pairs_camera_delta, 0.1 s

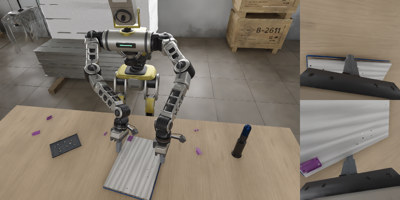R -159 251 967, -13 95 29, -31 24 -92, 0. L 60 287 914, 0 89 46, -30 44 -85, 0. Base. Camera 1590, -3 -77 -63

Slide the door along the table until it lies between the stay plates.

R: position x=+20 y=-16 z=+12 rotation rx=-0.8 ry=-0.7 rz=-3.1 | L: position x=-16 y=-20 z=+21 rotation rx=+0.3 ry=-1.5 rz=+1.1 grip=+1 | base forward=+0 left=+0 turn_left=+0.0
